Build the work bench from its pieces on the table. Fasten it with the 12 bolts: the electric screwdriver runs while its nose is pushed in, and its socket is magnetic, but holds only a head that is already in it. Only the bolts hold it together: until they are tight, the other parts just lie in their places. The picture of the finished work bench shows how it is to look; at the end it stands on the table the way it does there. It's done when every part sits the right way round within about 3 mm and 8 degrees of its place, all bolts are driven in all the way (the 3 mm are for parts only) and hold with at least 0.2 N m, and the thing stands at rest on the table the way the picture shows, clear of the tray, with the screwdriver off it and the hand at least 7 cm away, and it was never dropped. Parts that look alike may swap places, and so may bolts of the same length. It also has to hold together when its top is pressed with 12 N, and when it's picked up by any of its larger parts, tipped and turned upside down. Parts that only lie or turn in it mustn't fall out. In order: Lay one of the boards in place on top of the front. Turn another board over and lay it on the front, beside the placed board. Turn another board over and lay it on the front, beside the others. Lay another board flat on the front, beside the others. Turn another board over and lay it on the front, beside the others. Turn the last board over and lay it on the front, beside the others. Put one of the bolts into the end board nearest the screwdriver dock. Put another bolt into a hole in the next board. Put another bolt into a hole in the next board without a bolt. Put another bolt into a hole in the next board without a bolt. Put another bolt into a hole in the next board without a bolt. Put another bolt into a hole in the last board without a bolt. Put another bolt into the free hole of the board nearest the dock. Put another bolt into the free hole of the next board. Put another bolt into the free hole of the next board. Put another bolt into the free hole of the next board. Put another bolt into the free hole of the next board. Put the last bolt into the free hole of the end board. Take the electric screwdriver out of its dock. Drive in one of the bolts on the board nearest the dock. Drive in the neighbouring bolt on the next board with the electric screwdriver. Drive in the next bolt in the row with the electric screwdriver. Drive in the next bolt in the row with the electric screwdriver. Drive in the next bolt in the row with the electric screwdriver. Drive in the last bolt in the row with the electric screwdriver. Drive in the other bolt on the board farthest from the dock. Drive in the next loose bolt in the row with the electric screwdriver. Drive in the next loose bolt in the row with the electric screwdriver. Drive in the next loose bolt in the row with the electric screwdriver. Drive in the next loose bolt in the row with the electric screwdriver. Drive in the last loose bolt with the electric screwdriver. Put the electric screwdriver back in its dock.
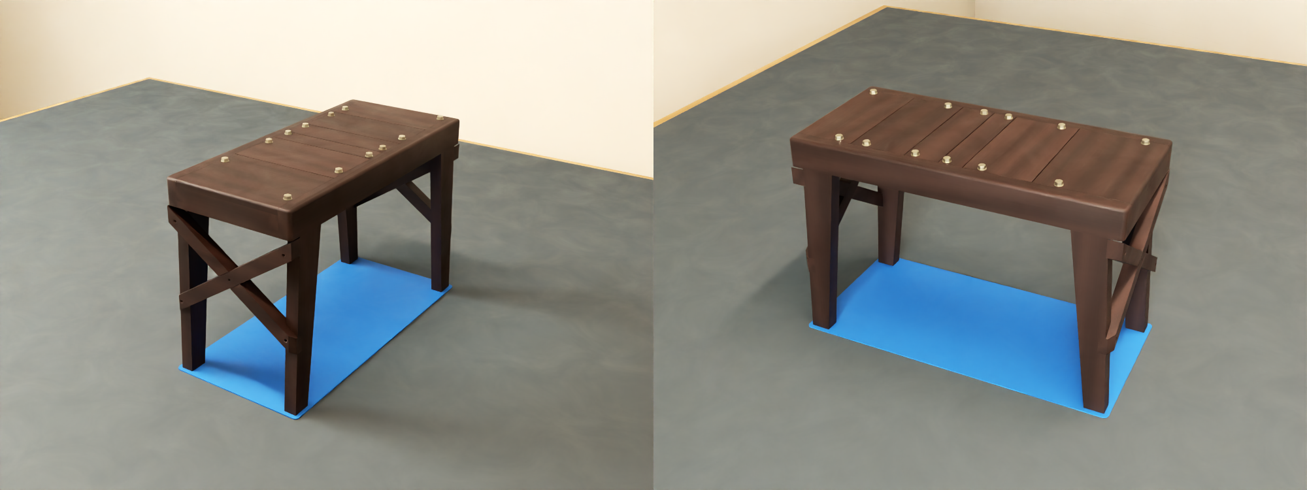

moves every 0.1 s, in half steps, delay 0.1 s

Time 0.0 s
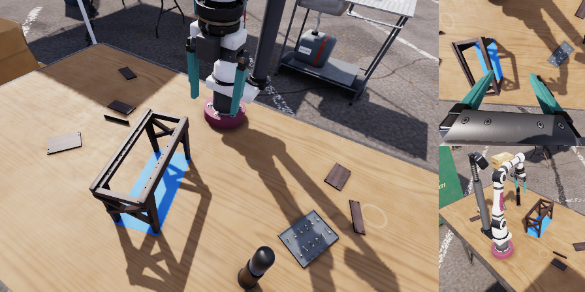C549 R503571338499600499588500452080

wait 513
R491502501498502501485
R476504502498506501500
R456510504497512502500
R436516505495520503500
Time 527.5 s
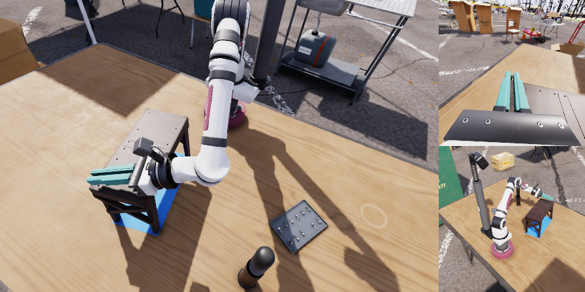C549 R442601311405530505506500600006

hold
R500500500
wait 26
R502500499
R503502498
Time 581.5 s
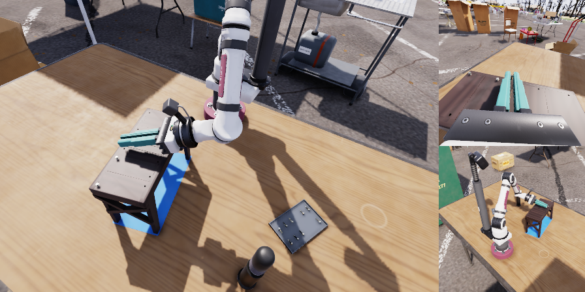C549 R449602337405530506506500600006

R500506500
hold
hold
hold
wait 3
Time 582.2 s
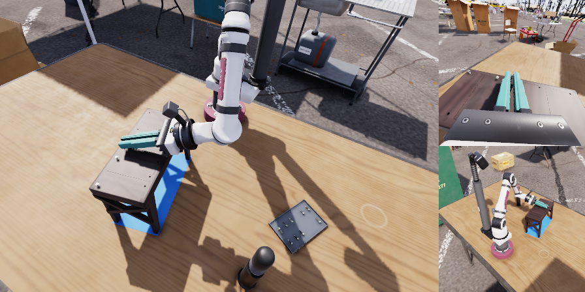C549 R449603337405530506506500600006

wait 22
R502502499
R502504499
R500504500503500501500
R500504500
R499504498
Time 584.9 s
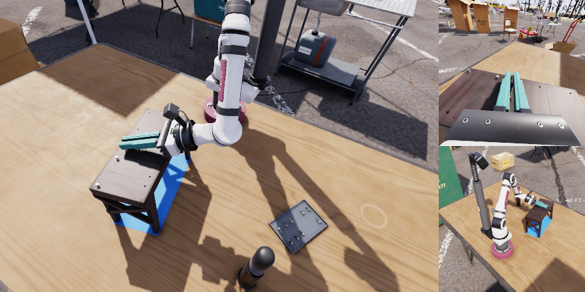C549 R449603337405530506506498600006

R497504499
R496504500
R498504501
R500504500
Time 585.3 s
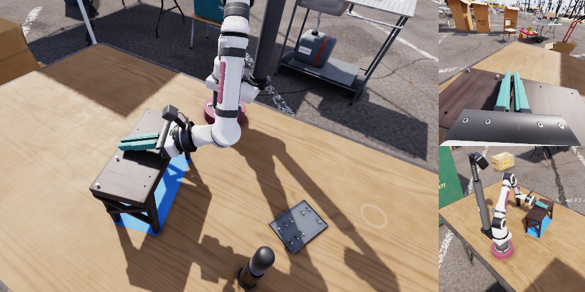C549 R449604336405530506506498600006

R500504500
R500504500
hold
hold
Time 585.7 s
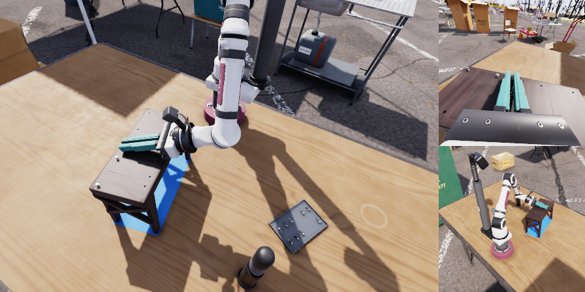C549 R449605336405530506506498600006

hold
hold
hold
hold
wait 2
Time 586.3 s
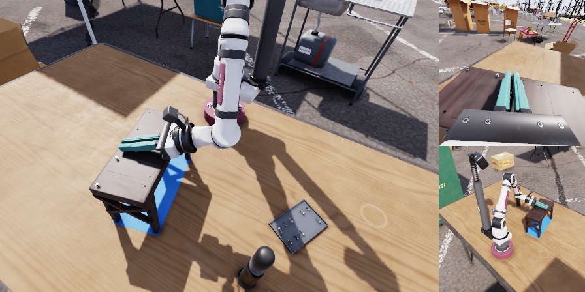C549 R449605336405530506506498600006

R500502500
R500504500
R500504500
R500504500500500500504
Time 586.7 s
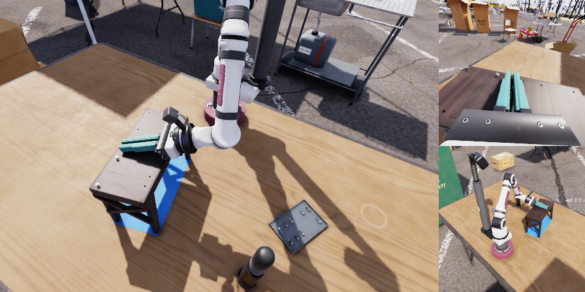C549 R449606336405530506506498600006

R500504500
hold
hold
hold
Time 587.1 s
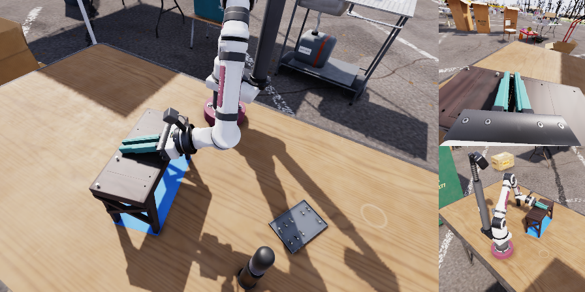C549 R449606336405530506506498600010

hold
hold
hold
hold
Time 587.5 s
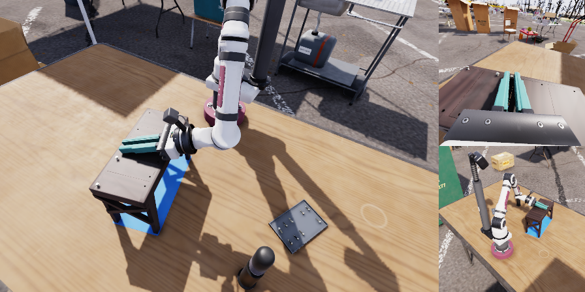C549 R449606336405530506506499600010

hold
hold
hold
hold
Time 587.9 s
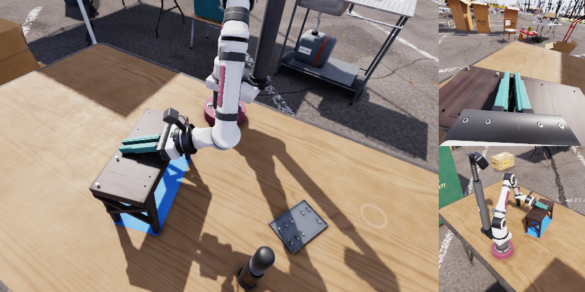C549 R449606336405530506506499600010

hold
hold
hold
hold
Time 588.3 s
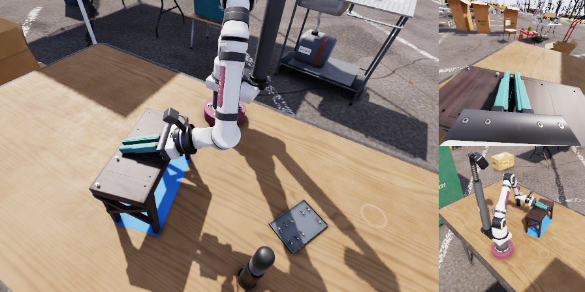C549 R449606336405530506506499600010

hold
hold
hold
hold
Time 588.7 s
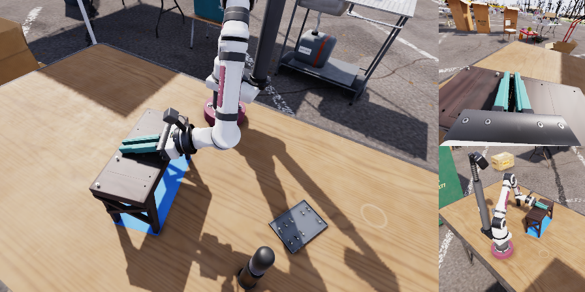C549 R449606336405530506506499600010

hold
hold
hold
hold
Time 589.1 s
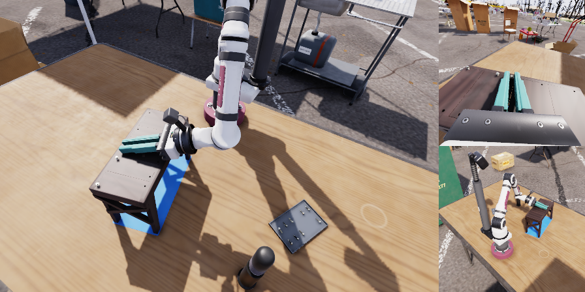C549 R449606336405530506506499600010

hold
hold
hold
hold
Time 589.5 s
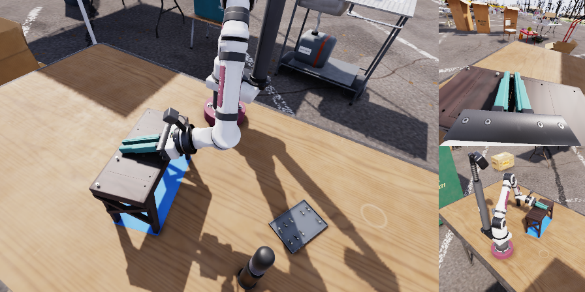C549 R449606336405530506506499600010

hold
hold
hold
hold
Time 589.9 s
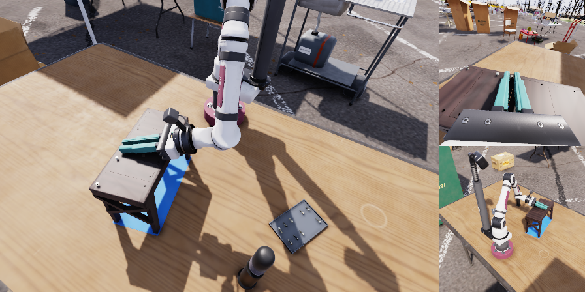C549 R449606336405530506506499600010

hold
hold
hold
hold
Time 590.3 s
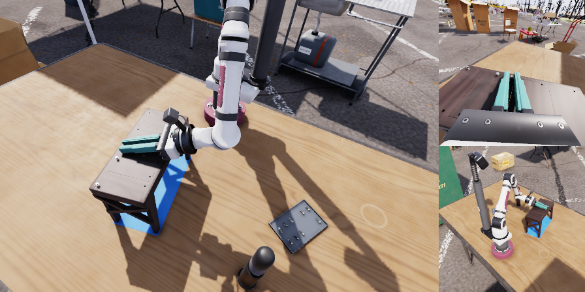C549 R449606336405530506506499600010

hold
hold
hold
hold
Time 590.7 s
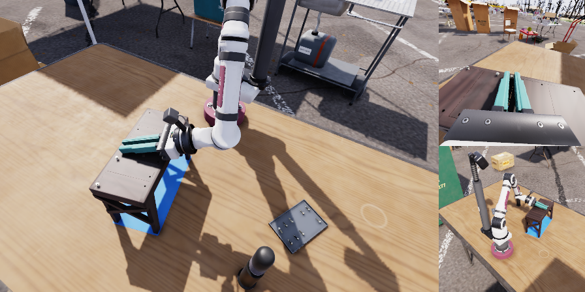C549 R449606336405530506506499600010

hold
hold
hold
hold
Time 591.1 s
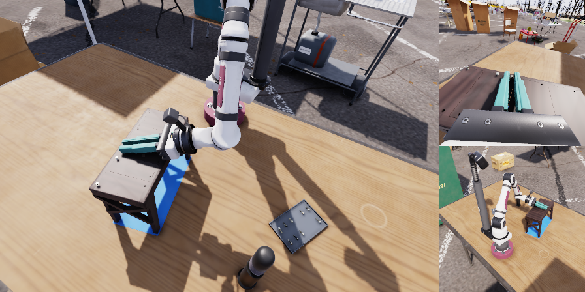C549 R449606336405530506506499600010

hold
hold
hold
hold
